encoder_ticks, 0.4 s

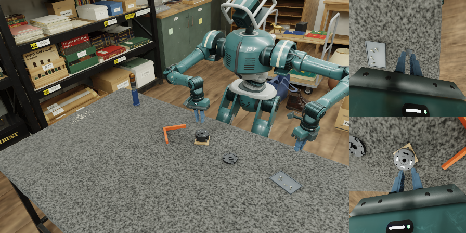R joints 67 22 -68 96 -108 98 59, 453 -40 882, 0 11 -99, 16 -98 -10, 20. L joints 47 87 -57 105 -87 79 -98, 371 439 859, 0 -13 -99, -91 40 -5, 13. Torso joints 355. Base. Camera 1412 636 1671, -63 -56 -54, -63 78 -7
2812,2295,1271,3142,818,3166,2721,20,2578,3034,1405,3238,1055,2944,937,13,355,0,0,2048

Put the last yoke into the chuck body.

2821,2334,1291,3179,876,3111,2374,20,2640,2959,1425,3296,1126,2984,1125,0,358,0,0,2048
